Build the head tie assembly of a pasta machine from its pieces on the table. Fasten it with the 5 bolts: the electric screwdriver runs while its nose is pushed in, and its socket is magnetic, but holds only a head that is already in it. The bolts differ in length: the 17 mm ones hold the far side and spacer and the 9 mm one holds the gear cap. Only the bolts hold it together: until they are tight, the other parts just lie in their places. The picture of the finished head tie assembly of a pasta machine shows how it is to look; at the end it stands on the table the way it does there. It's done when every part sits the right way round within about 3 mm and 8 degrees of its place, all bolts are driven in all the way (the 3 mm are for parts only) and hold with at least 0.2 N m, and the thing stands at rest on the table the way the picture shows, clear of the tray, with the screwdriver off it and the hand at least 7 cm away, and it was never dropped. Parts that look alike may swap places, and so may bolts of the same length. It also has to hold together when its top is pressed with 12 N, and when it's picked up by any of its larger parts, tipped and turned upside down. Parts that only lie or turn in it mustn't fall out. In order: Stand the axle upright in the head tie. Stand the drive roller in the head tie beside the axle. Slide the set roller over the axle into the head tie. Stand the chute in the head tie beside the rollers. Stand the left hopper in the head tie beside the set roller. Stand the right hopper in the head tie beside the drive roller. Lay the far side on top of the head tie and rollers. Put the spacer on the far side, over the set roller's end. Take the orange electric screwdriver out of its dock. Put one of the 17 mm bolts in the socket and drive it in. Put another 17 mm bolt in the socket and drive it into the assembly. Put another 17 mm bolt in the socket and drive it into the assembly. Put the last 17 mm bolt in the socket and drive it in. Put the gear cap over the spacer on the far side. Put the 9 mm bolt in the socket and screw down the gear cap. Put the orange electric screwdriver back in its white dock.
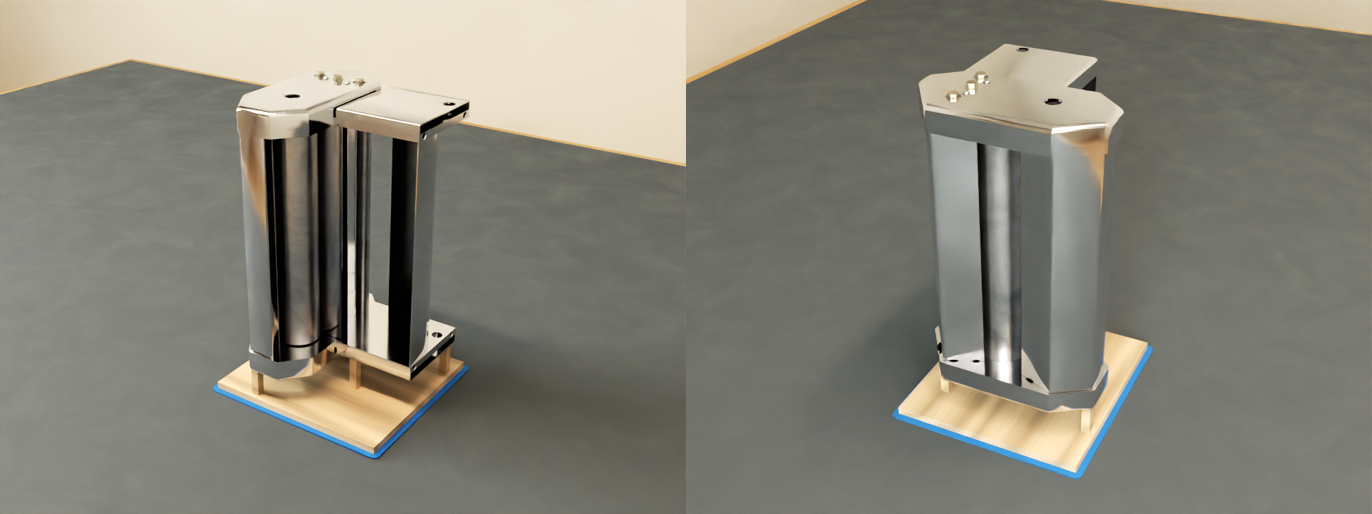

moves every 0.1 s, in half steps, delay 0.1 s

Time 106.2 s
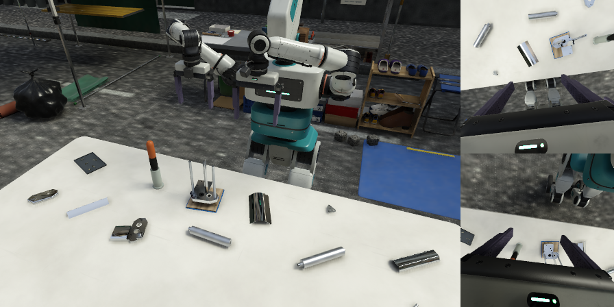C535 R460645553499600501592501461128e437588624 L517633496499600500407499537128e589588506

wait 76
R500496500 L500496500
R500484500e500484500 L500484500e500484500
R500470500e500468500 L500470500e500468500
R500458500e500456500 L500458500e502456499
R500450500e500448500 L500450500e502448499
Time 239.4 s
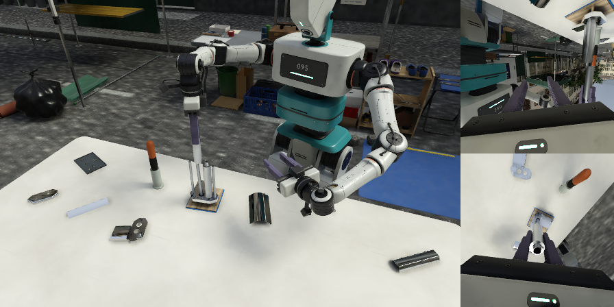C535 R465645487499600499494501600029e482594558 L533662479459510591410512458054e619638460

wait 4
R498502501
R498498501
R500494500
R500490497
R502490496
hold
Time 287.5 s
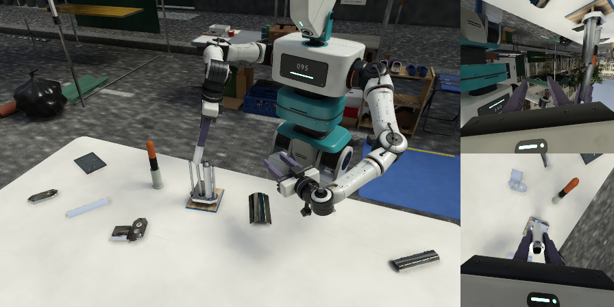C535 R469647487475597504495495600029e483592557 L532662479459510591410512458054e619638460

R489502502497500487500
R490502504497500487500
R491502502495500485500
R490504501497500484500
R491502502498500486500
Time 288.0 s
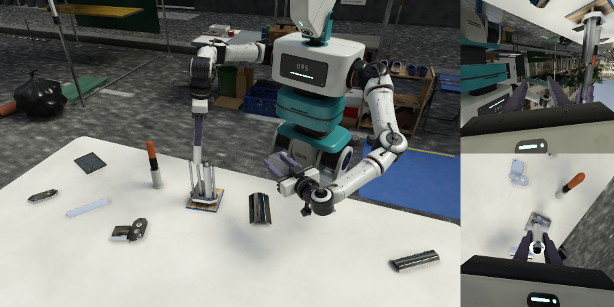C535 R466647488489599501494499600029e481593559 L532662479459510591410512458054e619638460

R493502501498500489500
R494500500498500491500
R496500501498500494500
R498502501497500497500
R498504501499500498500
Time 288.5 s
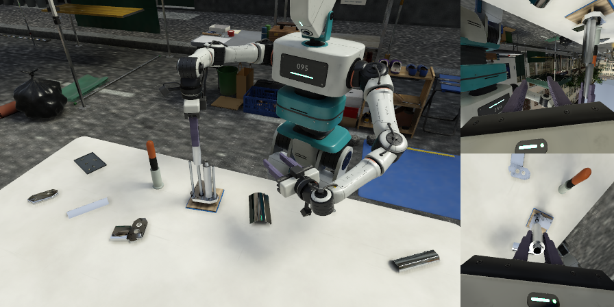C535 R464648488499600499494501600029e480595560 L532662479459510591410512458054e619638460

R500504500
R502504499
R502504499
R500504500
R500504500
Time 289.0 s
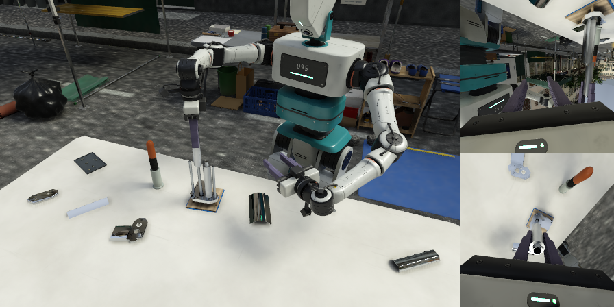C535 R464650488499600499494501600029e479596560 L532662479459510591410512458054e619638460

R500504500
hold
hold
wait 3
R500504500
R501522502
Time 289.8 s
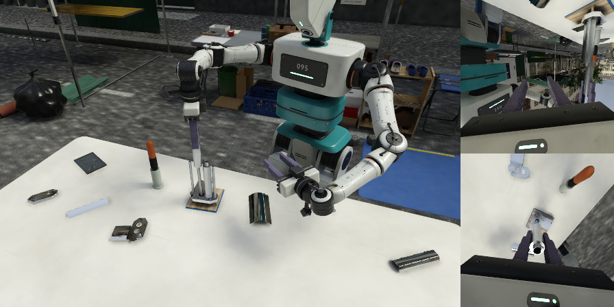C535 R464651488499600499494501600029e479596560 L532662479459510591410512458054e619638460

R503540500
R503546500
R501550502
R500550500
R500552497
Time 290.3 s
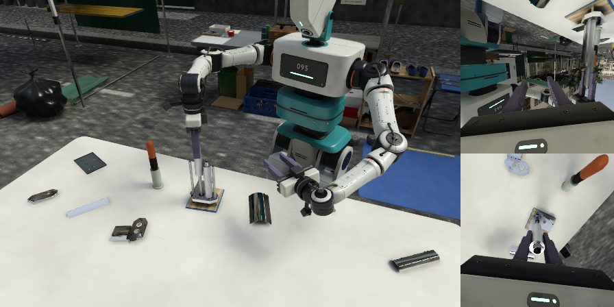C535 R465663488499600499494501600029e477601562 L532662479459510591410512458054e619638460

R502552499500500500500
R502552499
R502550499499500498500
R502548499
R503542497499500498500
